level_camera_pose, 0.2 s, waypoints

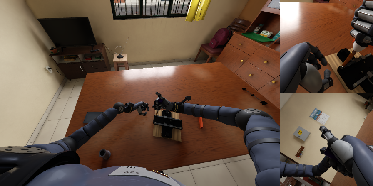R 83 464 283, -73 -28 -63, -62 -13 77, 0, tips 68 95 78, 21 33 75, 6 28 64, -11 26 58, -27 35 68. L 60 620 333, 72 61 -33, -41 0 -91, 3, tips 18 -34 106, 18 -60 108, 7 -44 74, -10 -40 66, -22 -39 59. Base. Head 9 50. Camera 692, 0 77 64, 100 0 0
R521616321427472437438487577000t500500500i500500500m500500500r500500500l500500500 L515655333572561467459500409003t500500500i500500500m500500500r500500500l500500500 B500500500 E500500

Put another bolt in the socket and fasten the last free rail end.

R521616321427473437438487577000t496501501i500500494m500503495r500502496l500501497 Lm500501500r500500499
